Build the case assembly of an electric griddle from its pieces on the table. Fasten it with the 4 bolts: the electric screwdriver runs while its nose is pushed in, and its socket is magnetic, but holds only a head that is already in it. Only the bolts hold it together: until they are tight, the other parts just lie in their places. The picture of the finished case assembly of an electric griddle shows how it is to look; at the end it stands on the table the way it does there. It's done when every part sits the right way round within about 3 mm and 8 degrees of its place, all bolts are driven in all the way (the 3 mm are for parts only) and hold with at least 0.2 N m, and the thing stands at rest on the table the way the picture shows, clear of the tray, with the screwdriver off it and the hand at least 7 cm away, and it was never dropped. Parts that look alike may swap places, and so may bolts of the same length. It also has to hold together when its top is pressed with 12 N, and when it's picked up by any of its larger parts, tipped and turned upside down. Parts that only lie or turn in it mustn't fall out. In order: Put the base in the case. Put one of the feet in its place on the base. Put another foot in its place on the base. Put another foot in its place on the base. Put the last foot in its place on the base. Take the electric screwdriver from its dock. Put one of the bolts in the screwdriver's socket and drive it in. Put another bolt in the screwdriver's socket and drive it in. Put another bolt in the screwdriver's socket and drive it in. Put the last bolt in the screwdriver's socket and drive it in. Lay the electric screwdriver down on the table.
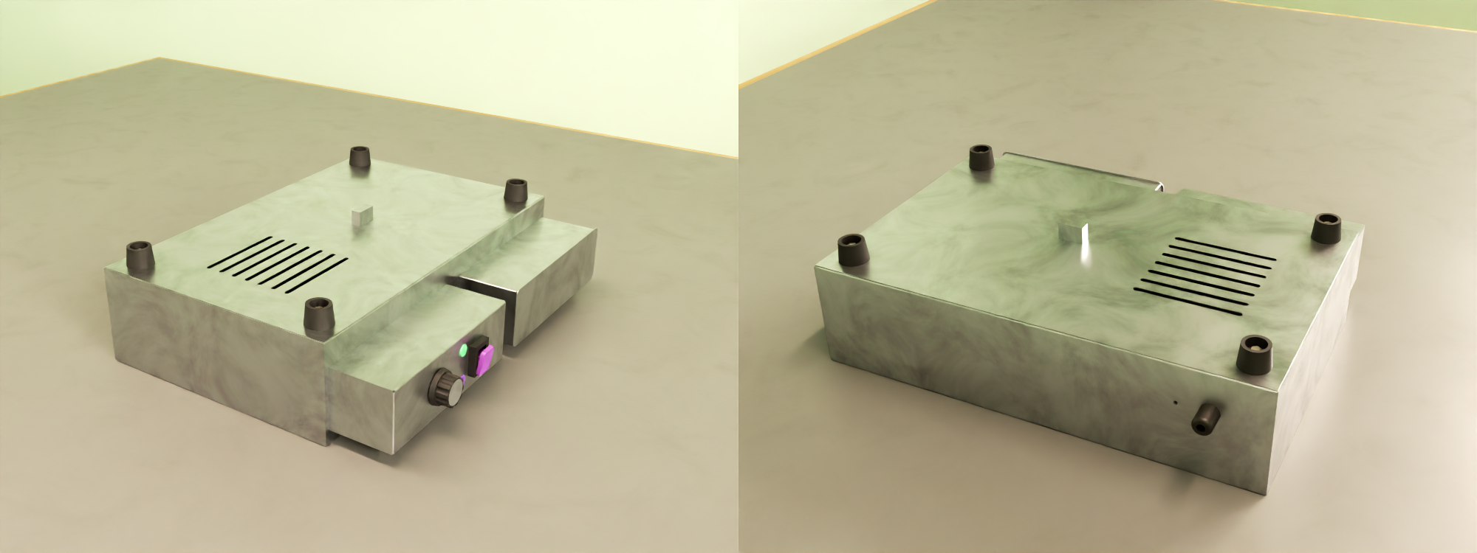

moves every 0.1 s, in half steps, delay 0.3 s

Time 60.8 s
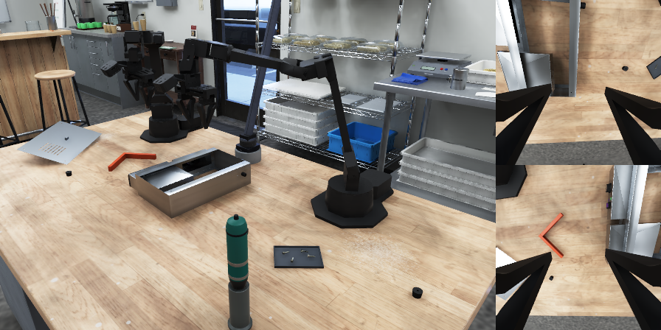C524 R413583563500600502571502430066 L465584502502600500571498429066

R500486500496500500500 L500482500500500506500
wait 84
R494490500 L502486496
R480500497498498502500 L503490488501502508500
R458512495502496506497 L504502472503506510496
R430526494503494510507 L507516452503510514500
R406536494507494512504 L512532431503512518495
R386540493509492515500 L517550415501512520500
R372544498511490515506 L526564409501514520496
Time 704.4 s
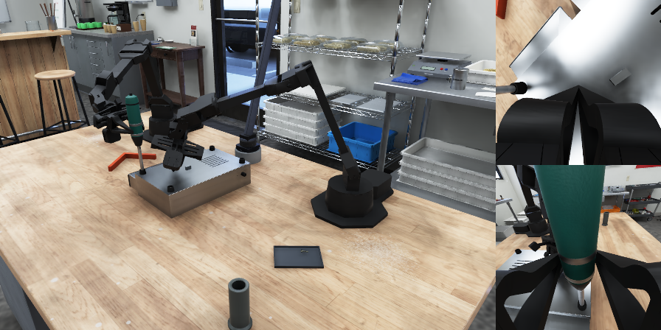C524 R418591514570530436434496425037 L440624517471589536596527510000

R502488500498500500500
R502498498500500500500
R500508496502500500500
R498518496504500500500
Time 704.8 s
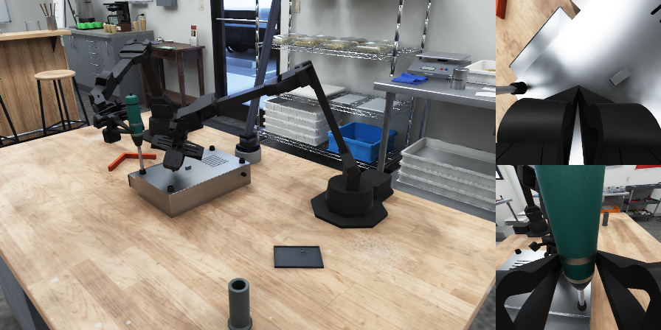C524 R418591514570530436434496425037 L440624517471589536596527510000

R498518496 L516534495
R498514498
R500514500504500502500
R500516500
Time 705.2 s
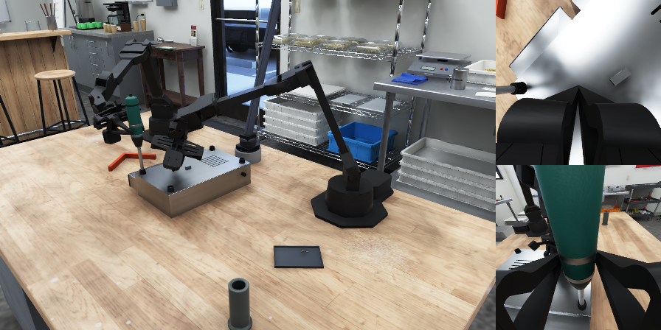C524 R418592514570530436434496425037 L440624517471589536596527510000

hold
R500518500
hold
hold
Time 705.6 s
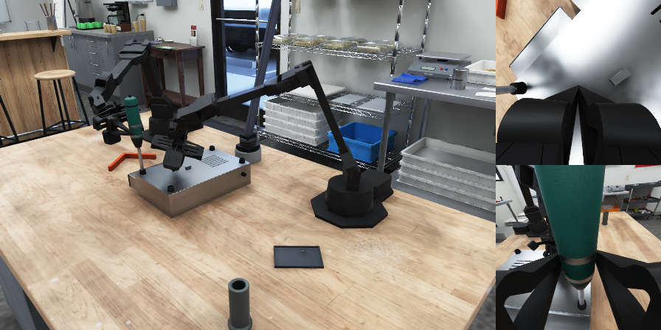C524 R418592514570530436433497426037 L440624517471589536596527510000

hold
hold
R502506500500498502500
R502494500498498502500
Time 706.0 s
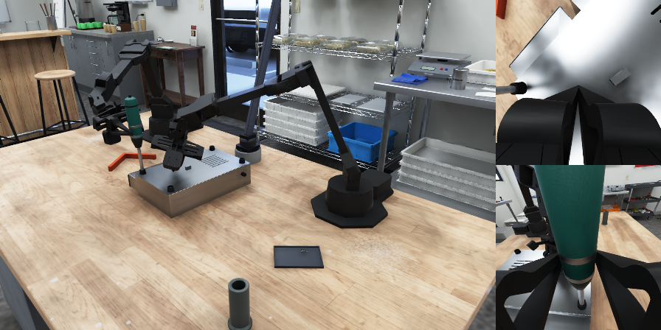C524 R418592514570530436433497426037 L440624517471589536596527510000

R502480500494498502500
R502466502492500501500
R504454502490500501500
R506442500488500501500
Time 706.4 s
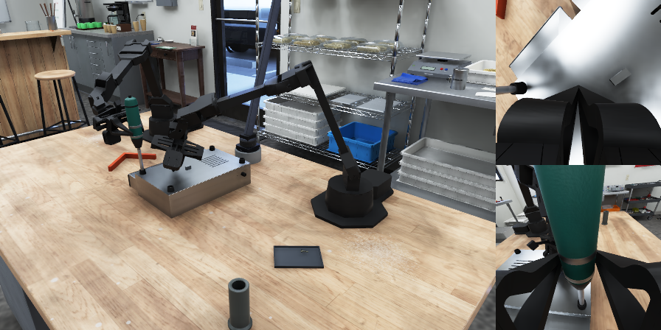C524 R418592514570530436433497426037 L440624517471589536596527510000

R506442500486500501500
hold
hold
hold
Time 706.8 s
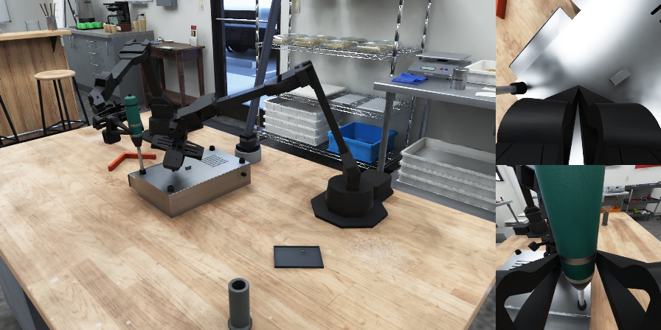C524 R418591514571530436433497426037 L440624517471589536596527510000

hold
hold
hold
hold
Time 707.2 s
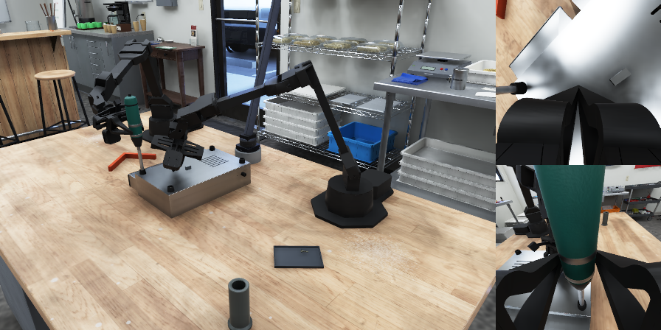C524 R418591514571530436433497426037 L440624517471589536596527510000

hold
hold
hold
hold
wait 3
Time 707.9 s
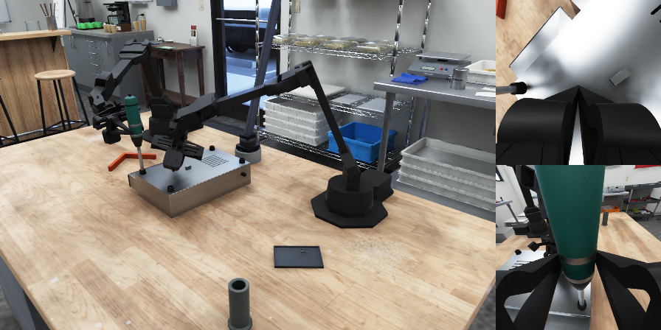C524 R418591514571530436433497426037 L440624517471589536596527510000

hold
hold
hold
hold
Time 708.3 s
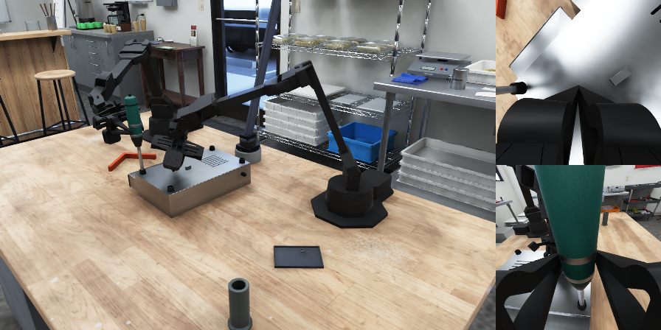C524 R418591514571530436433497426037 L440624517471589536596527510000

hold
hold
hold
hold
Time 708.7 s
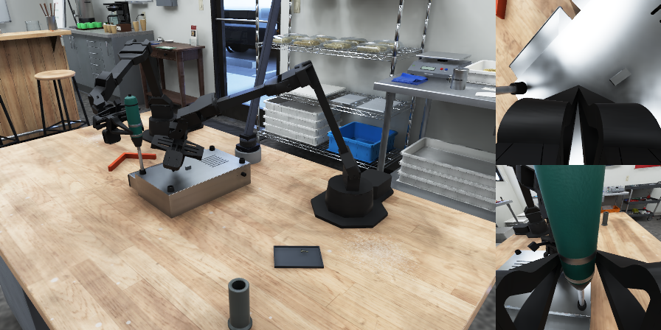C524 R418591514571530436433497426037 L440624517471589536596527510000

hold
hold
hold
hold
hold
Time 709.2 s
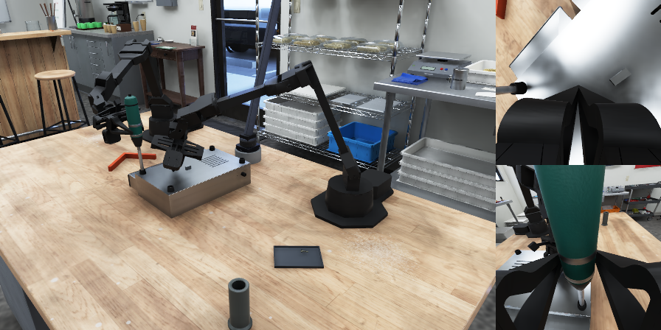C524 R418591514571530436433497426037 L440624517471589536596527510000

hold
hold
hold
hold
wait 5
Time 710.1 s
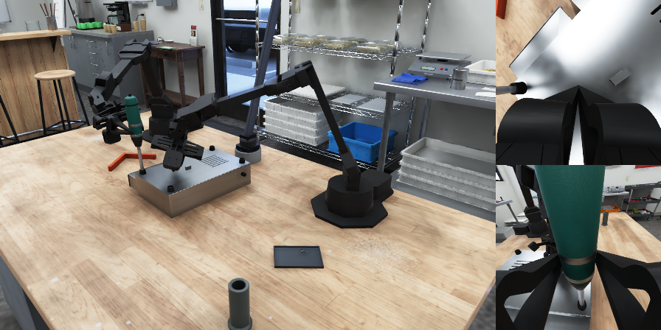C524 R418591514571530436433497426037 L440624517471589536596527510000

hold
hold
hold
hold
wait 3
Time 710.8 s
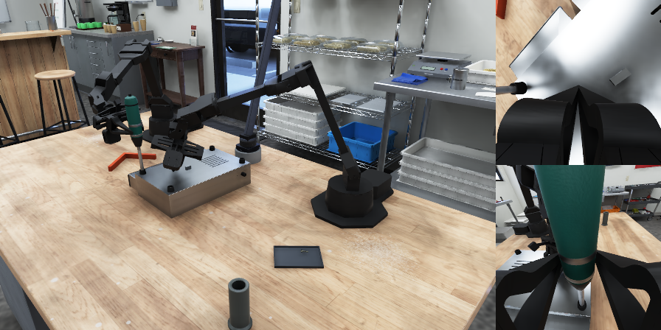C524 R418591514571530436433497426037 L440624517471589536596527510000

hold
hold
hold
hold
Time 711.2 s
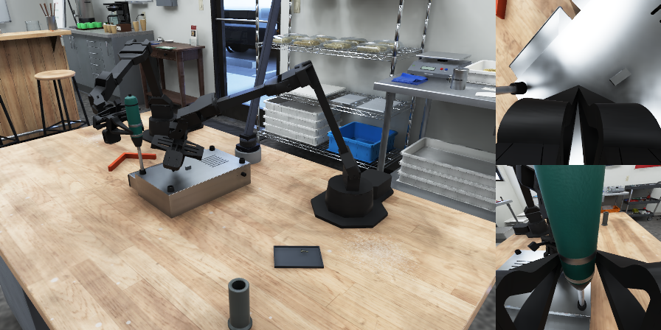C524 R418591514571530436433497426037 L440624517471589536596527510000

hold
hold
hold
hold
hold
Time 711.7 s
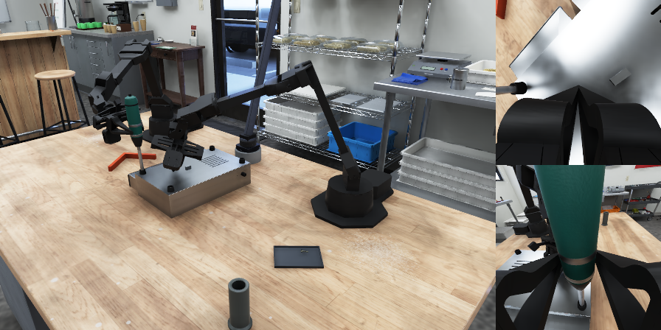C524 R418591514571530436433497426037 L440624517471589536596527510000

hold
hold
hold
hold
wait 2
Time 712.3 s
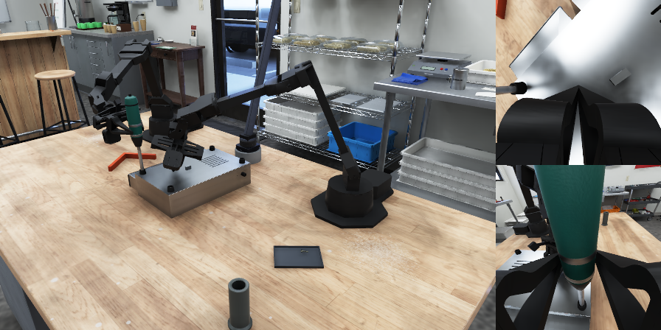C524 R418591514571530436433497426037 L440624517471589536596527510000

hold
R504446500488500501500
R502458498490500501500
R502472498494500502500
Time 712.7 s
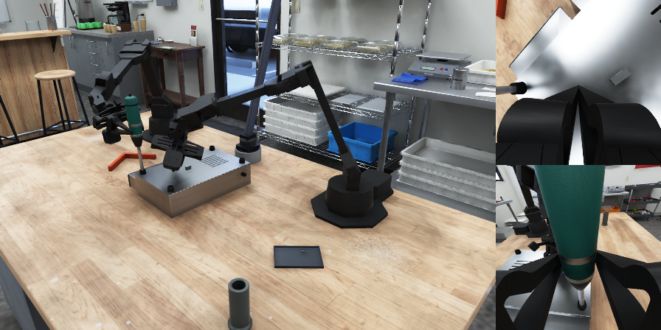C524 R418591514571530436433497426037 L440624517471589536596527510000

R500486496496500500500
R500500496498500500500
R498512494502500500500
R496520494504500500500
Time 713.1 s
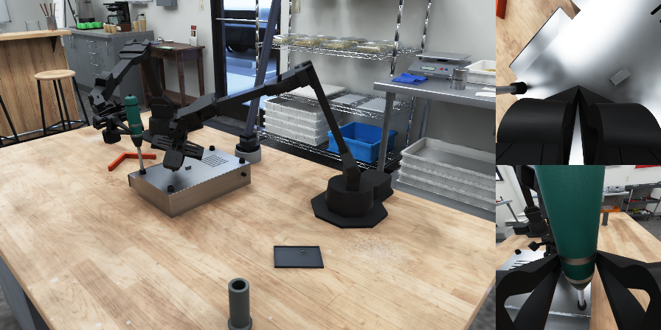C524 R418591514570530436433497426037 L440624517471589536596527510000

hold
R498514496
hold
hold
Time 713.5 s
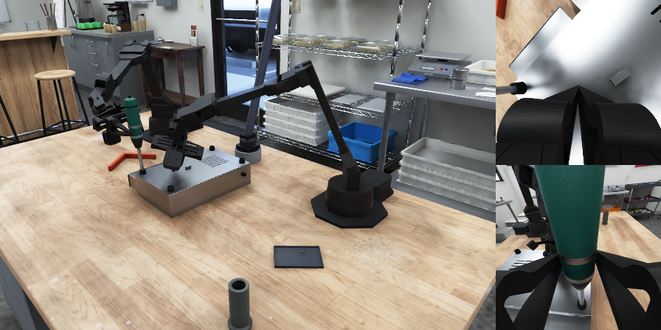C524 R417592514571530436433498426037 L440624517471589536596527510000

R500514498
hold
hold
hold
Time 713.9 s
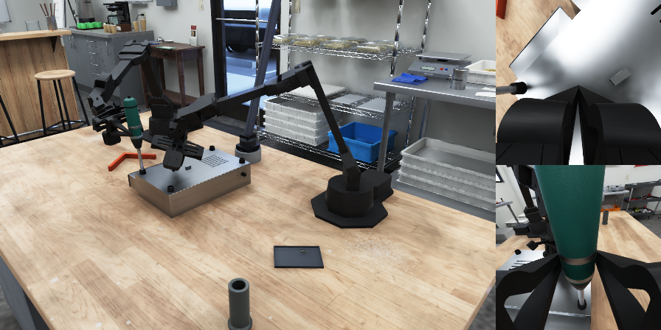C524 R417592513571530436433499426037 L440624517471589536596527510000

hold
hold
hold
R500512500
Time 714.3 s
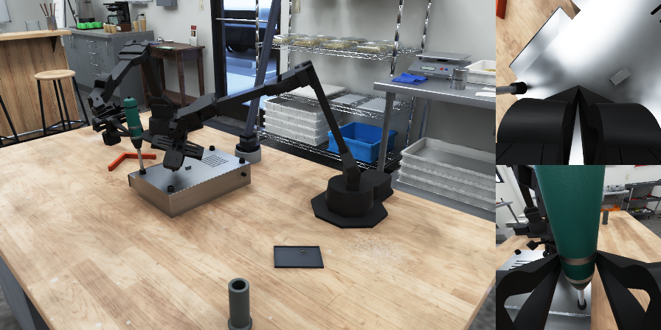C524 R417592513571530436433499426037 L440624517471589536596527510000

hold
R500512500
hold
R500514498
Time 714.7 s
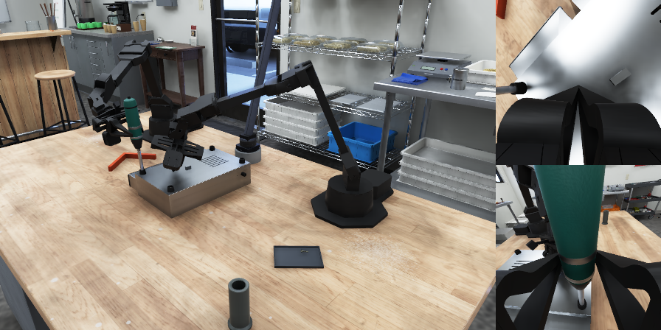C524 R417593513571530436433499426037 L440624517471589536596527510000

R500514498502500504500
hold
hold
R502514500
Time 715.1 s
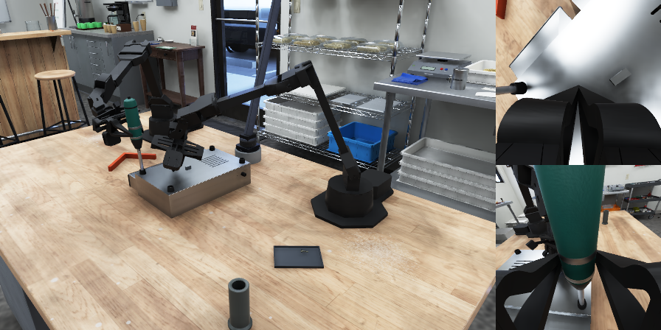C524 R417593513571530436433499426037 L440624517471589536596527510000

hold
hold
hold
hold
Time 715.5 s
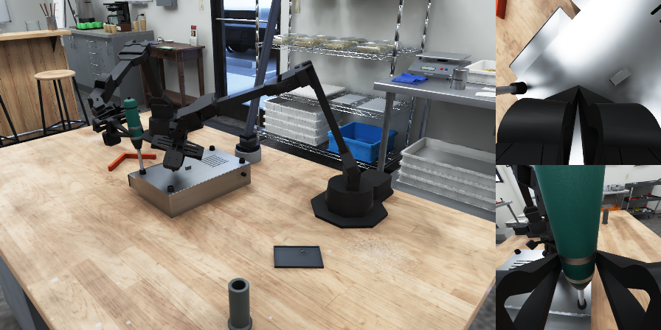C524 R417593513571530436433499426037 L440624517471589536596527510000

hold
R500512500
R500514500
hold
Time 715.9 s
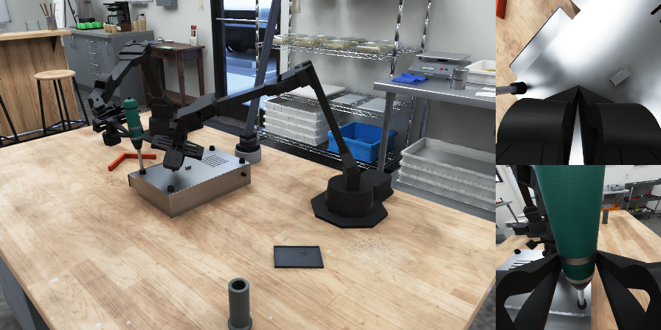C524 R417593513571530436433499426037 L440624517471589536596527510000

hold
hold
hold
R498514498
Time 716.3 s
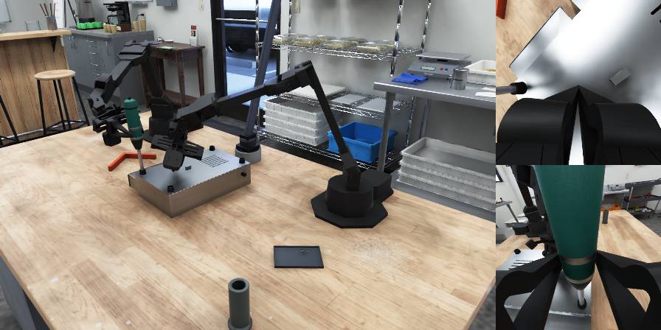C524 R417593513571530436433499426037 L440624517471589536596527510000

hold
hold
hold
hold
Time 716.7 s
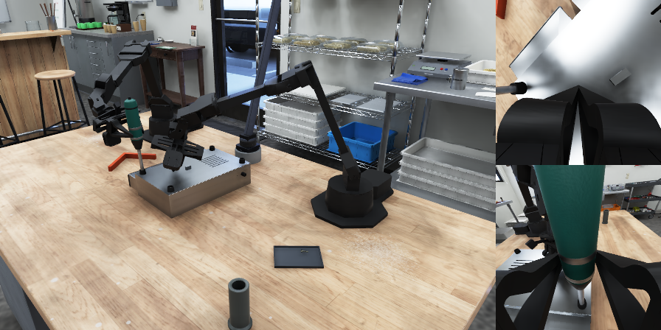C524 R417593513571530436433499426037 L440624517471589536596527510000

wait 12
R498516498
R498520500504500504500
R498522500
R498524500
R498528500506500504500
R498532500
R498534500
R498536500
hold
hold
hold
hold
hold
hold
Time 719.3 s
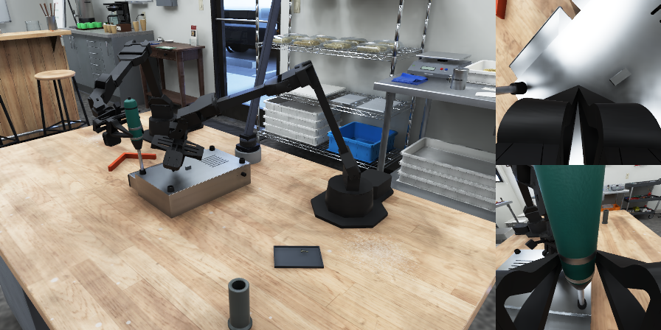C524 R417593513571530436433499426037 L440624517471589536596527510000

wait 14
R500524502
R500512502502498506500
R502500502498498506500
R504486502496498506500
R504472502492498505500
R506460504490498505500
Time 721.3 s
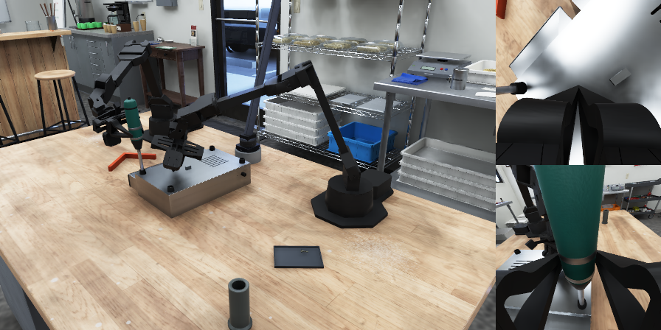C524 R417593513571530436433499426037 L440624517471589536596527510000

R506448504486498503500
R506442504484500503500
R506442502
hold
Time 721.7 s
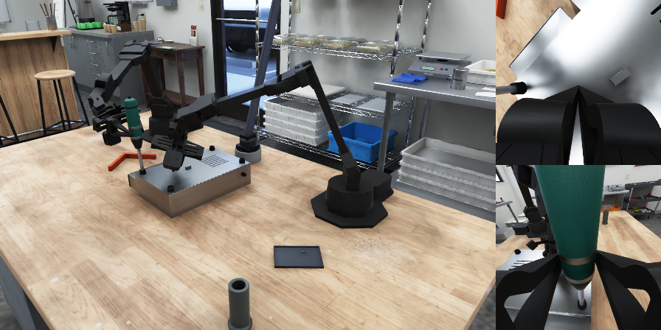C524 R418592513571530436433498426037 L440624517471589536596527510000

hold
R504442500486500501500
hold
hold
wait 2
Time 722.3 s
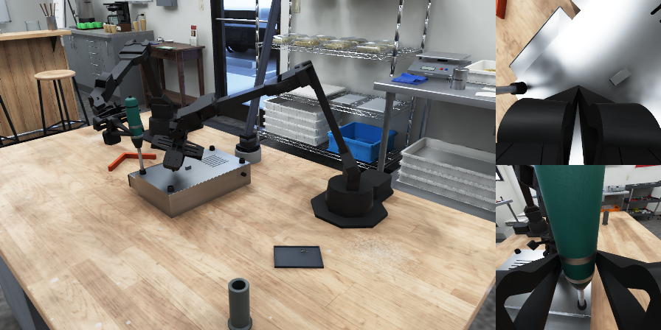C524 R418592514571530436433497425037 L440624517471589536596527510000

L512526495497502492500
L510514497498502496500
L506500496498500500500
L500486496500500502500
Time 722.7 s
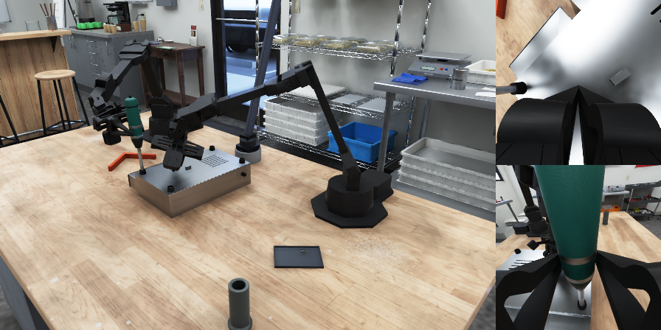C524 R418592514571530436434497425037 L440624517471589536596527510000

R504446500 L496474498500500506500
R502452500488500501500 L494462500501500510500
R502458500490500501500 L492456499
R502464500492500501500
R502470498
R502478498494500502500
R500484498496500502500
R500492498498500500500
R500498498500500500500
R498504496
R498510496502500500500
R496514496504500500500
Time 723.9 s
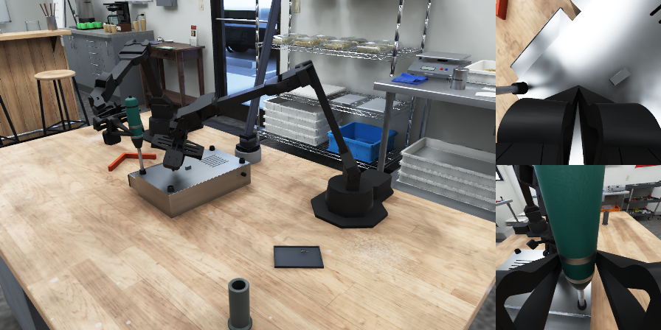C524 R418592514571530436433497425037 L440623517471589536596527510000

R496514496
hold
hold
R498512496
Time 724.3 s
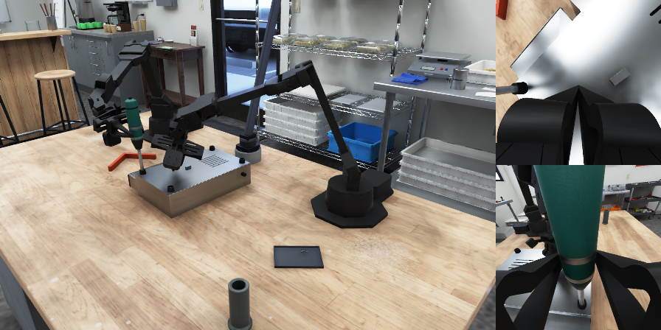C524 R418593513571530436434498425037 L440623517471589536596527510000

hold
hold
hold
hold
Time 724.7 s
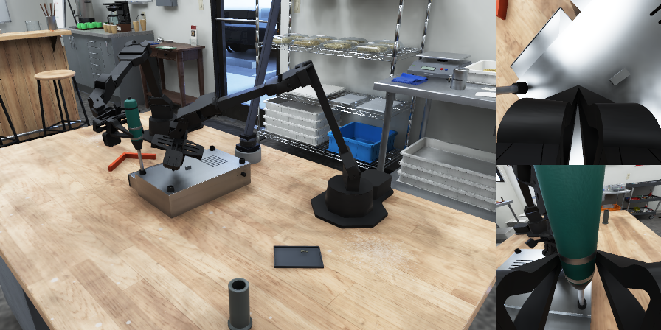C524 R417593513571530436433499425037 L440623517471589536596527510000

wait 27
L492464499
L496476500500500506500
L500488498500500502500
L504502496498500500500
L508516497498500496500
R500512498502500504500 L510526495499502492500
L512534495497502490500
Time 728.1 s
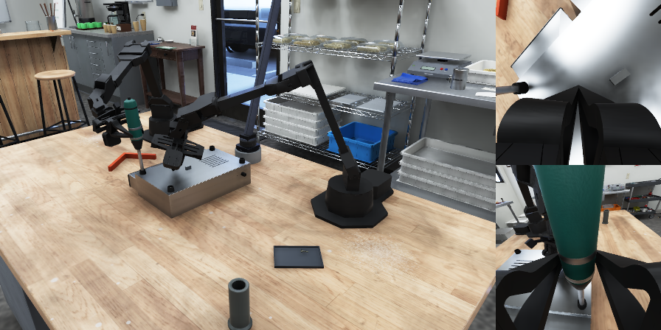C524 R417593513571530436433499425037 L440623517471589536596527510000

L514534495
hold
hold
hold
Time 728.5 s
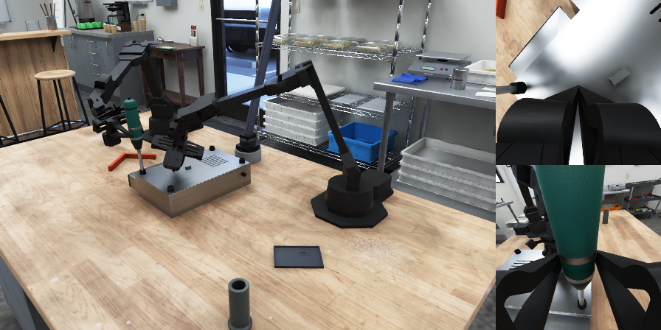C524 R417593513571530436433499426037 L440624517471589536596527510000

hold
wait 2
R500506500500500504500
R500496500498500504500
R500486502496500504500
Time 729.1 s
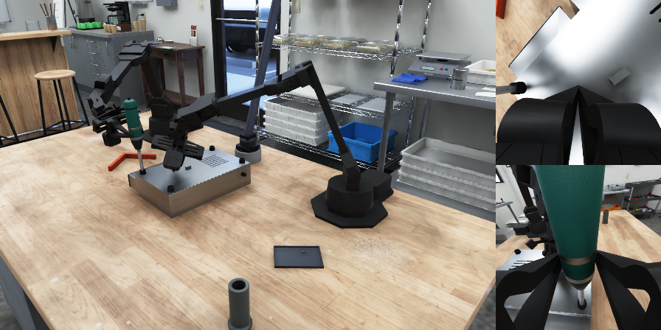C524 R417593513571530436433499426037 L440624517471589536596527510000

R500476502494500504500
R500466504492500501500
R500458504490500501500
R500450504488500501500
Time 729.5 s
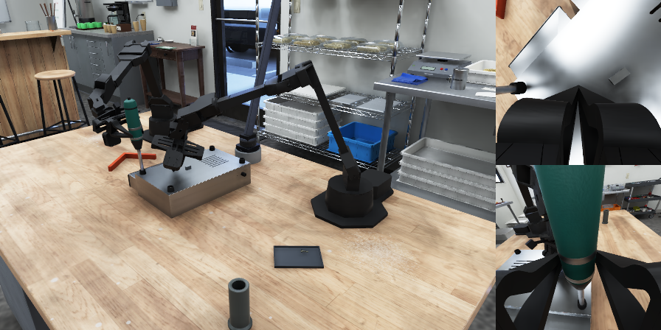C524 R417593513571530436433499426037 L440624517471589536596527510000

R502442504486500501500
R502432504
R504422504482500499500
R504410504
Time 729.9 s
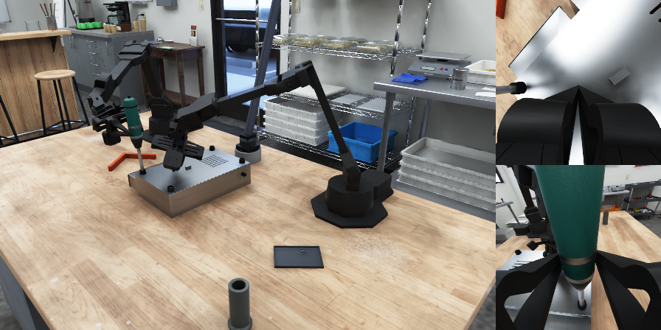C524 R417592513571530436433499425037 L440624517471589536596527510000

R504398504
R504384504480500499500
R506366506
R506368506
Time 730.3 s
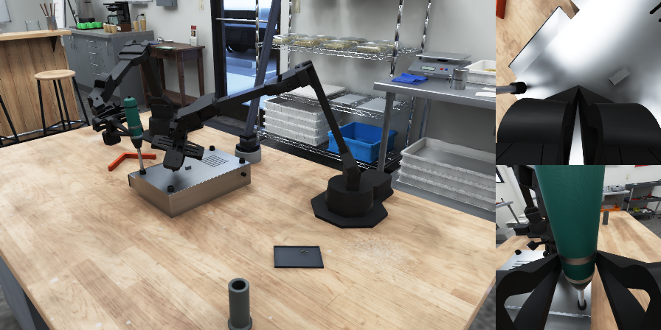C524 R417592513571530436433499425037 L440624517471589536596527510000

R504382506
R504396506
hold
hold
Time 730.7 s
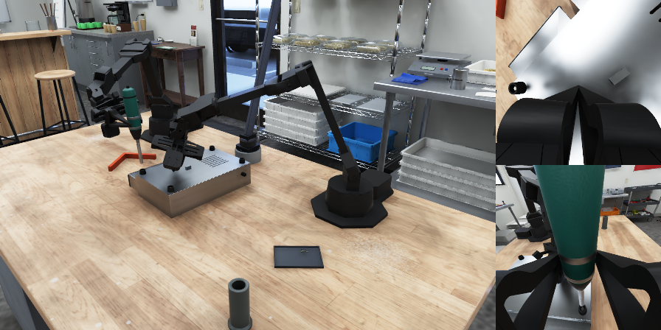C524 R418584513571528435433498426037 L440624517471589536596527510000

hold
hold
hold
hold
hold
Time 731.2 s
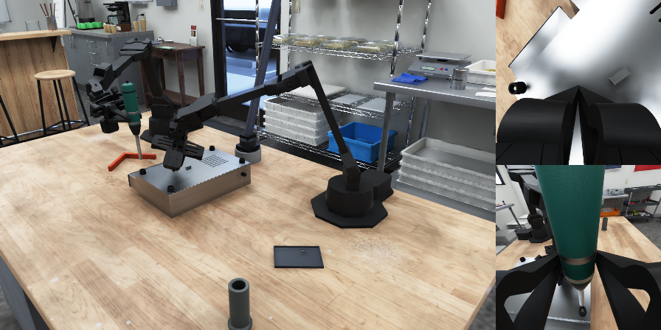C524 R418581513571528436434497425037 L440624517471589536596527510000

hold
hold
hold
hold
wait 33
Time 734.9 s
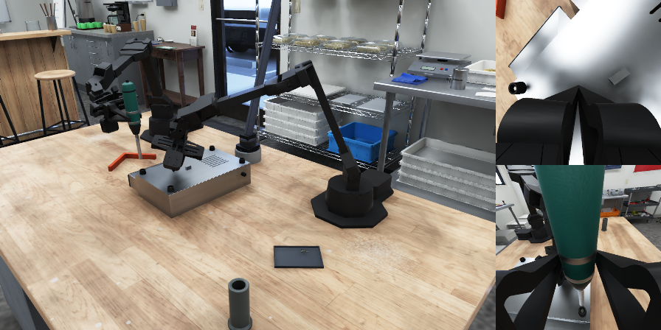C524 R418581513571528436434497425037 L440624517471589536596527510000

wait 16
L510522495498502494500
L508500497498500500500
L502478498500500506500
L498454498501500510514
L494438498501500512507
L490428495501500514509
L489424487501496512500
